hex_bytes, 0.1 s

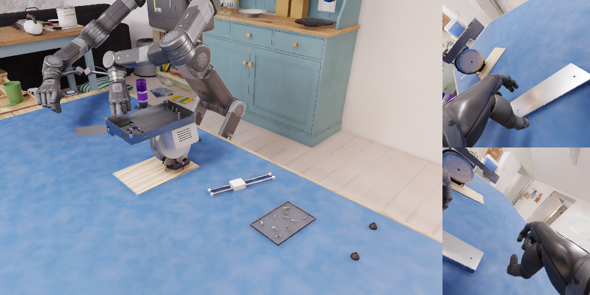R -601 535 1210, 12 88 -45, 21 -47 -86, 19, tips 17 23 106, 17 71 108, 6 43 74, -10 40 66, -21 39 60. L -397 580 1266, 0 100 0, -24 0 97, 74, tips 15 -2 125, 24 -91 125, 7 -91 126, -10 -40 67, -21 -39 60. Base. Camera 621, 0 49 87, 100 0 0

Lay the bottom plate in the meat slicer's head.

800800800800800800CD58008008008008008008008008008008008008008008007FF8008318008008003B2800800800800800800800800800800800800800800800800800800
